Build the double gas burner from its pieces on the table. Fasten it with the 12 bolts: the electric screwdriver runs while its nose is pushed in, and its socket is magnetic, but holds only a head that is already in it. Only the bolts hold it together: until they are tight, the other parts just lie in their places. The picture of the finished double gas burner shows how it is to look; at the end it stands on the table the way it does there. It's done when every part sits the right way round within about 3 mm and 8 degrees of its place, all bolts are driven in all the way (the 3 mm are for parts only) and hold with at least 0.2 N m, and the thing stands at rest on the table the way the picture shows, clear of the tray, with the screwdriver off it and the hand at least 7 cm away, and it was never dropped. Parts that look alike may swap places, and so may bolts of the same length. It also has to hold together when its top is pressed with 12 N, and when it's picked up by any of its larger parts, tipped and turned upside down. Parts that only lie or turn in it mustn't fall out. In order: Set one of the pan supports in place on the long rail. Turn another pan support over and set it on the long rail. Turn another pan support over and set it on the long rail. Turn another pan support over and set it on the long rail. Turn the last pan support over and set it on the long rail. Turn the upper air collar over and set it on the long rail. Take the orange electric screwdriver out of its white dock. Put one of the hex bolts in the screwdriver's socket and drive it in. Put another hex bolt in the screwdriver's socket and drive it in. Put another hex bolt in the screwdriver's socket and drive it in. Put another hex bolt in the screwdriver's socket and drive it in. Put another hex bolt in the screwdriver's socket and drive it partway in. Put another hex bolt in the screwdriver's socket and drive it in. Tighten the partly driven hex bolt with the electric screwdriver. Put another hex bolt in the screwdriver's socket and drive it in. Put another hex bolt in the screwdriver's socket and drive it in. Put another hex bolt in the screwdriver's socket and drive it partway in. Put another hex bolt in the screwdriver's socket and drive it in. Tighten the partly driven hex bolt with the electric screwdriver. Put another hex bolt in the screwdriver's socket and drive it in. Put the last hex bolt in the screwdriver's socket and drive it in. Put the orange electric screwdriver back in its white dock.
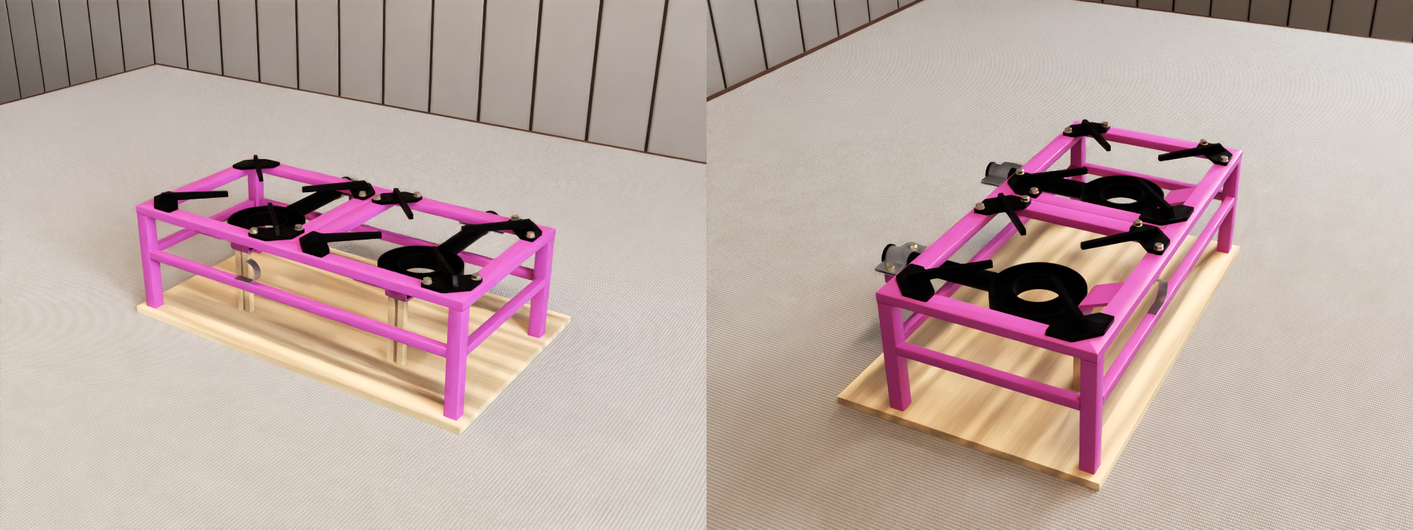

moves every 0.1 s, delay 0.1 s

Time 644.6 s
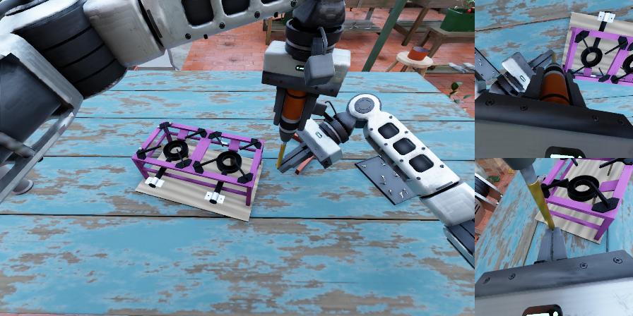C550 R526594321423557471466501594002e598575272 L525559320501600500407501536034e456520306 E500550

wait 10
L500500500500498500500
L500500500500494500500
L500500500500491500500
L500500500500489500500
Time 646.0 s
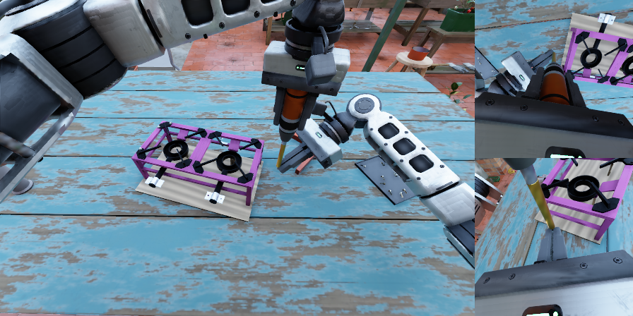C550 R526594321423557471466501594002e598575272 L525559321501600500405501532034e456520306 E500550

L500500500500489500500
L500500500500489500500
L500500500500489500500
L500500500500489500500
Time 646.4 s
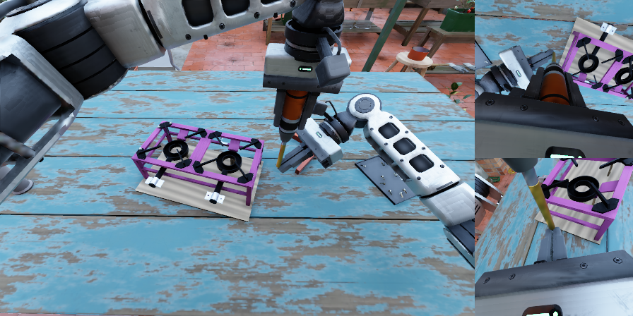C550 R526594321423557471465501594002e598575272 L525559321501600500401501516034e456520306 E500550

L500499500500489500500
L500499500500489500500
L500499499500489500500
R500500500 L500499499501489500500
